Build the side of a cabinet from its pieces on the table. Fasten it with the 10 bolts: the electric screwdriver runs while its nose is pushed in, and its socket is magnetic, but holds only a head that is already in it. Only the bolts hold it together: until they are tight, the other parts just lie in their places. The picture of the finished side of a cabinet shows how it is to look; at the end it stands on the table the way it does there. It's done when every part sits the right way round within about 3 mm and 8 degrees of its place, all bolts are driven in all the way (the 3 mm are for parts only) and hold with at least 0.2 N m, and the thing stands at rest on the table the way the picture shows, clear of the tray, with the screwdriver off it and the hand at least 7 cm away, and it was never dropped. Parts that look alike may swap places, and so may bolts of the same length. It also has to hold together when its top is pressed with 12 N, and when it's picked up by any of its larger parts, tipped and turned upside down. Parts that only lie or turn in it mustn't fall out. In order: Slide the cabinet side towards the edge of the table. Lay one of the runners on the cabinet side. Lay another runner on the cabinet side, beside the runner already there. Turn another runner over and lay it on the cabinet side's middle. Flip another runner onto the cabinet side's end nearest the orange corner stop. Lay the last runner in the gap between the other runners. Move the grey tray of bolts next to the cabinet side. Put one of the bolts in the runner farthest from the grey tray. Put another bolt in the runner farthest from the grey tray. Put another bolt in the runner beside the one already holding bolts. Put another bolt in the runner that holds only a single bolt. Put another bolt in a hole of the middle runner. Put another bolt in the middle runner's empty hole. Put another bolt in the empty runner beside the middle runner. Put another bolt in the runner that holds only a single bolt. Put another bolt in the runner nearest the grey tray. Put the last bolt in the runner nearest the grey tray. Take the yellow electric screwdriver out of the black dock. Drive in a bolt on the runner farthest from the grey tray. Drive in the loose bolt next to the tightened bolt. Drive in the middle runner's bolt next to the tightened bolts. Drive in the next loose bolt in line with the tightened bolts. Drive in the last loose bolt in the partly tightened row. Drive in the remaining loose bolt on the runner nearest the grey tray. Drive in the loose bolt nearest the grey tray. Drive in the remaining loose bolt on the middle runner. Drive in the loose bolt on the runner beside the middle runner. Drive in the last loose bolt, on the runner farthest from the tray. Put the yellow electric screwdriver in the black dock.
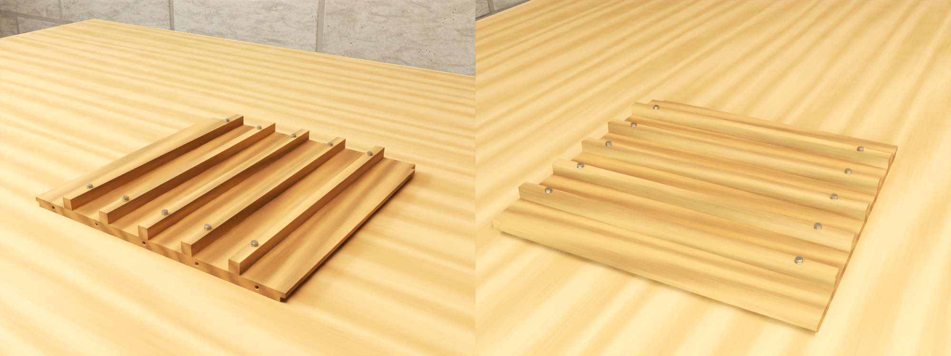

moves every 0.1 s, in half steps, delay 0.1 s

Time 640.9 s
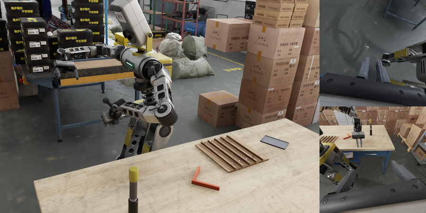C523 R370647686542546422419480445100e404622775 L438691625461575553579497562020e515638552

hold
L500500500
hold
hold
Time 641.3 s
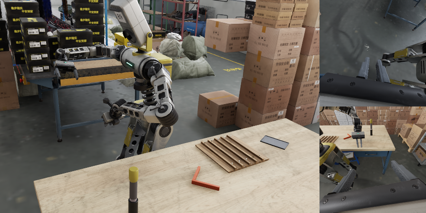C523 R370647686543546422419480444100e403623774 L438691624460575553578497562020e516638552

hold
hold
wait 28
L502498496500500500504
L505496487499500499500
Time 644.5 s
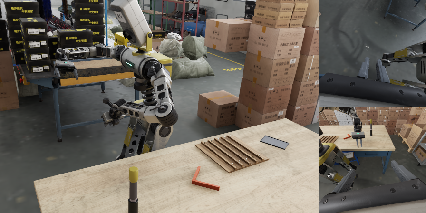C523 R370647686542546422419480444100e403622774 L438691624461575553578497562020e516638552

L509490472496502498500
L517482448493502496500
L523474428490502493506
L529468417489502491500
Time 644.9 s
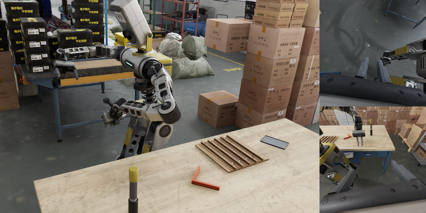C523 R370647686543546422419480444100e403622774 L440688618462577551579498562024e520633551

L534466414487504493505
L534466412487504493500
L533468410487504493505
L533470410489504491500
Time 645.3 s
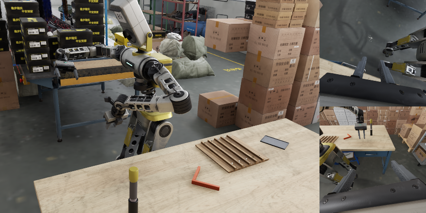C523 R370647686542546422419480444100e403622774 L447681599468584545580499560035e532621552

L534472409489504491505
L532470406487502493500
L533470405487502493504
L536476405487504493500
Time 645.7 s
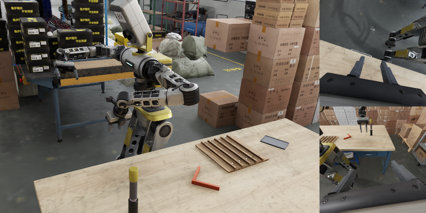C523 R370647686542546422419480444100e403622774 L454674579474589538581500558045e540613555

L536480405487504493505
L536478407489504491500
L537476406487502490505
L535476403486502491500
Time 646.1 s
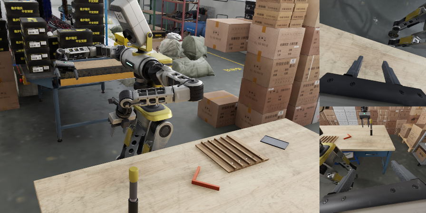C523 R370647686542546422419480444100e403622774 L462669558480593530583500556054e543610557

L532478403487504493500
L527480404487504493500
L527482404486502491503
L533482402486502491500
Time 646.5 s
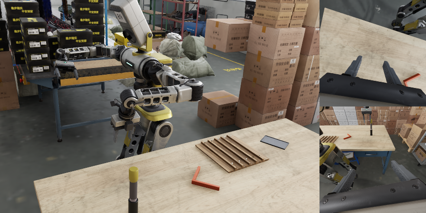C523 R370647686542546422419480444100e403622774 L469663537486597522585500553059e542611556

L536480399486504491500
L532482400487504493500
L529484400487504493500
L530488402486504491500
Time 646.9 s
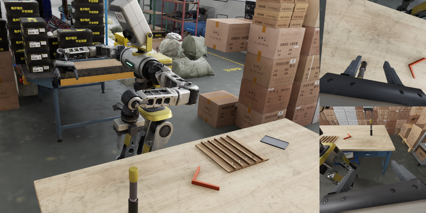C523 R370647686542546422419480444100e403622774 L477659515492599513586500551062e536614553

L530492407486502491500e458506485
L530498416485502493500
L526506428487502493500
L517518451492502494500
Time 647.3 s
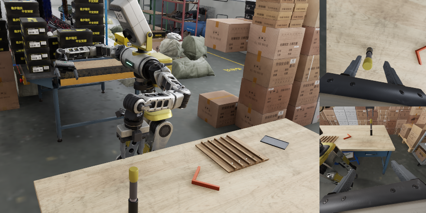C523 R370646686542546422419480444100e403622774 L484657495497600504587500549062e527616550

L506524472
L503520486
L500514494497500500500
hold
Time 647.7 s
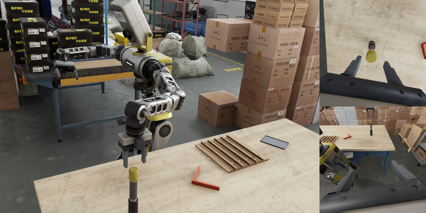C523 R370647686542546422419480444100e403622774 L486661488500600501587500549062e522617549

hold
hold
hold
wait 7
L497508500500500500497
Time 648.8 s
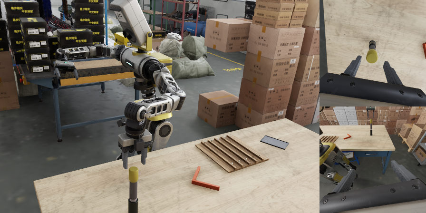C523 R370647686542546422419480444100e403622774 L486662487500600500587500549062e523618549

L496520498
L496534498500500500496
L499546499
L499548501500500500496
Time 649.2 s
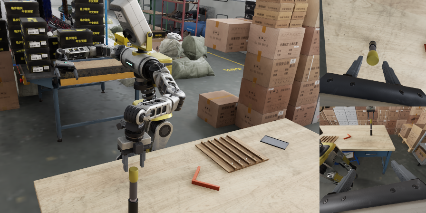C523 R370647686542546422419480444100e403622774 L486666487500600500587500549055e522619549

L499544501
L497536500
L500528500
L501518499
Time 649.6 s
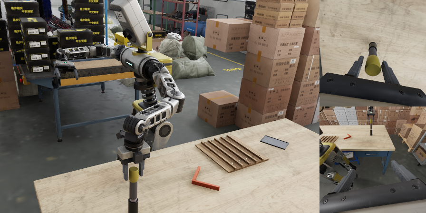C523 R370647686542546422419480444100e403622774 L485676487500600500587500549051e522622549

hold
L500500500500500500503
L500500500500500500460
L500500500500500500460
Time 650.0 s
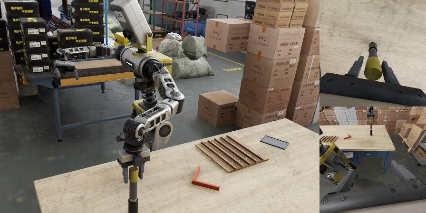C523 R370647686542546422419480444100e403622774 L485678487500600500587500549048e522622549

L500500500500500500464
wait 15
L499496499
L500486497
L500468497
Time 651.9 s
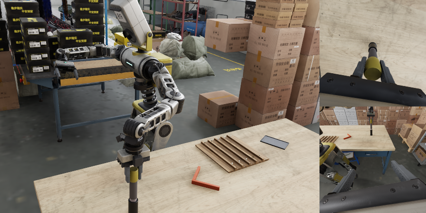C523 R370647686542546422419480444100e403622774 L485678487500600501587500549036e522622549

L503448500
L503434503
L500426503
L497422503
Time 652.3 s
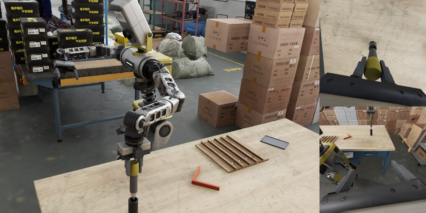C523 R370647686542546422419480444100e403622774 L486668487500600500587500549036e522619549

L496420504
L493424513
L482438528
L471452545
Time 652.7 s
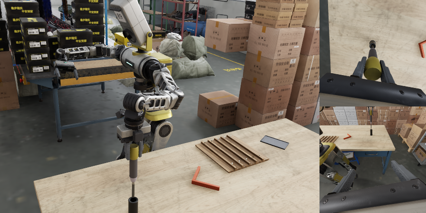C523 R370647686542546422419480444100e403622774 L485651488500600501587500549036e520616548

L460464563
L452474577
L444482584
L443486588e507496502
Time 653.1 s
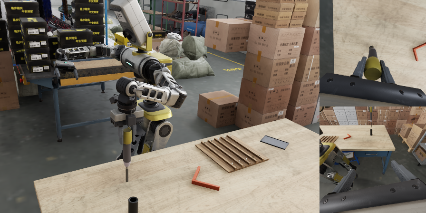C523 R370647686543546422419480444100e403622774 L476643501500600500587500548036e524615549

Re500504500 L440488591
L440490594e490500498
Re500504500 L443494591
L444496587e479502495
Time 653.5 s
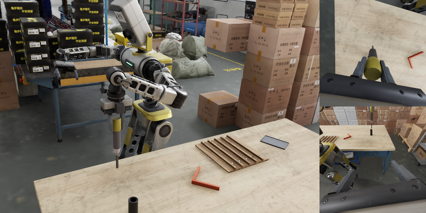C523 R370647686543546422419480444100e403622774 L464641521500600500587500548036e523615549

L442502586
L439502586e463492494
Re500508500 L442506586e461488494
L444506587e458486493
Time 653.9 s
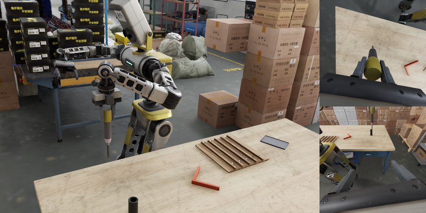C523 R370646686542546422419480444100e403622774 L450641542500600500587500548036e515615547

L446512588e452490496
Re500498500 L449516588
L454520583e449498499
L462518570e458486502
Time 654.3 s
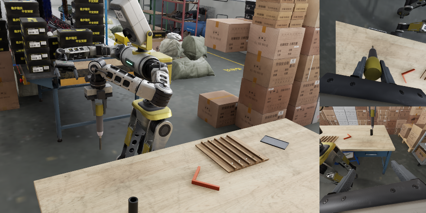C523 R370647686542546422419480444100e403622774 L440644559500600500587500549036e506614547

Re500502500 L473510550
L487508532e480498502
Re499510501 L494502514
Le500492500
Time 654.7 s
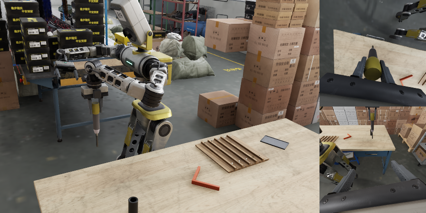C523 R370646686543546422419480444100e403621774 L434647571500600500587500549036e498613547

Re499508501
Le503492500
Re499508501
Le503492500
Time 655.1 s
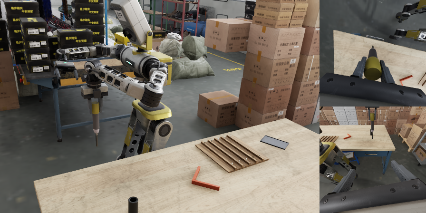C523 R370647686543546422419480444100e403622774 L434648571501600501587499549036e498614547

Re499508501
Le501492499
hold
L499494499
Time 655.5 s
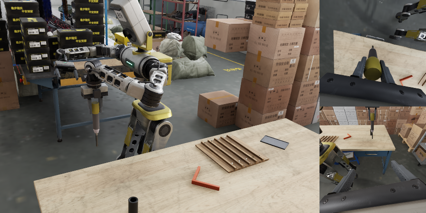C523 R370647686543546422419480444100e403623774 L434648571501600501587499548036e498613547

hold
hold
hold
L503498500 B498500503
R499500493500498500500 L507498496500498500500 B491500510
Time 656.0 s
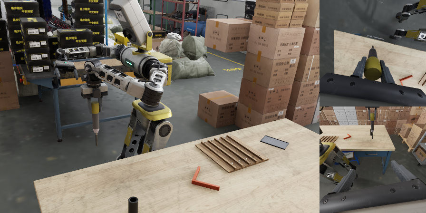C523 R370647686542546422419480444100e403622774 L434648571500600501587499549036e499613547

R500498480500496500500 L517498492500496500500 B482500521
R502498470500492500500 L530496488499494501500 B472499533
R504498463500490500500 L539496485499490501500 B464498544
R505500462500492500500 L540496487500490500500 B456498553
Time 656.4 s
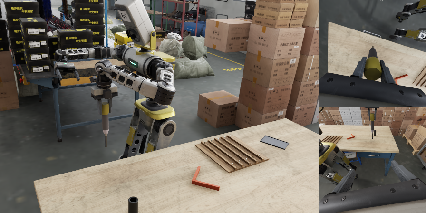C523 R376647678550546426425480437100e400626769 L449648570500600500583500556036e516613552

R506500463500492500500 L538496488501492499500 B450498560
R509498466499492501500 L536496491500492500500 B445497567
R509498472499494501500 L530496494500494500500 B440496572
R508500479500496500500 L523496498500494500500 B437495575
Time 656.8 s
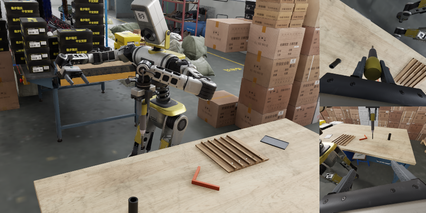C523 R397647662567546441443480420100e399632755 L495648575500600501566499575036e564613573

R506500486500496500500 L518496502 B436495577
R503500492e496496490 L511498503499498499500 B437495577
R502500496 L504498502 B438496575
R497500503 L497498500 B441496572
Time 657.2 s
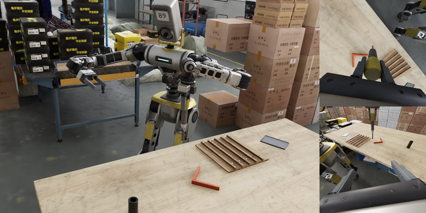C523 R427647654580546461466480408100e405633744 L545648597500600500544500590036e612612613

R494500508500502500500 L490498498500502500500 B445496567
R487500512500504500500 L483498497 B451497560
R483502517500506500500 L476498495500504500500 B457498552
R480502519500506500500 L472498491500508500500 B465499543
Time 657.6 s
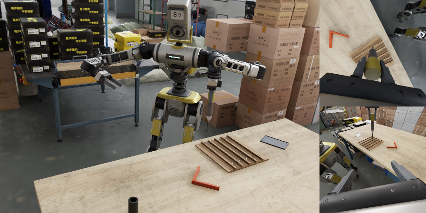C523 R452646658586546477484480403100e412632742 L579648624500600500525500597036e641613653

R475500524500508500500 L468498489500508500500 B473499533
R471500525500508500500 L462498486500508500500 B483499521
R470502526500508500500 L458498485500510500500 B492500510
R471502525500510500500 L461498485500510500500 B500500506
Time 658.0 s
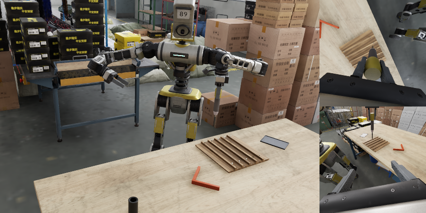C523 R459646666587546481489480403100e415629748 L588648638500600500521500598036e648613670

R483502517 L478498491 B507500513
R500500500500500500500 L501498499500498500500 B512501525
R517500481500494500500 L523498506500494500500 B517501536
R527500474500490500500 L534500512500492500500 B522501546
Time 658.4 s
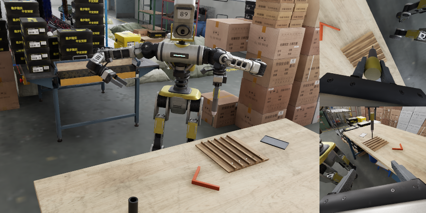C523 R458647663587546481489480403100e413625746 L587647636500600500520500598036e648613669

R526500475500490500500 L532498516500492500500 B526501556
R526500478500492500500 L529498516501492501500 B529502564
R526500481501492501500 L527498516501492501500 B532502569
R523500486501494501500 L521498516500494500500 B534502573
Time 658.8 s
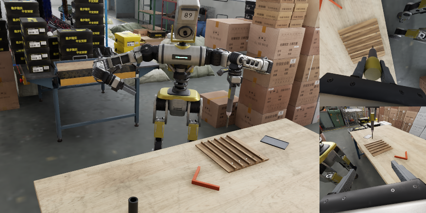C523 R482647631589546505515480403100e420632692 L613648638499600500494500600036e665613688

R516500490500496500500 L514498512501496499500 B536503576
R511500495 L508498509501496499500 B536503576
L506498506 B535503575
R500500500 L500498503 B534502572
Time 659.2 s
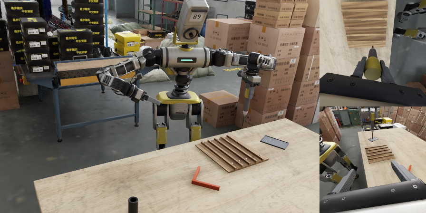C523 R508647606585546525537480409100e432633657 L634648643500600501471499596036e673613700

R491500503 L496496496500502500500 B531502567
R484500504500504500500 L492498489500504500500 B528501559
R480498505500506500500 L489498483499504499500 B524501551
R474498505500506500500 L488496479499506499500 B520501542
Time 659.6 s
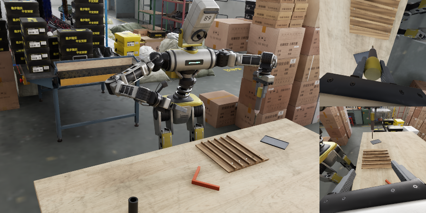C523 R535647588579546541554480418100e450633623 L651648649500600501453499588036e678613713

R469500505499508499500 L486496474500508500500e499494473 B515501532
R465500504500508500500 L484498471500510500500 B509500520
R460500505500510500500 L479498467500510500500 B504500509
R457500505500510500500 L478496466500510500500
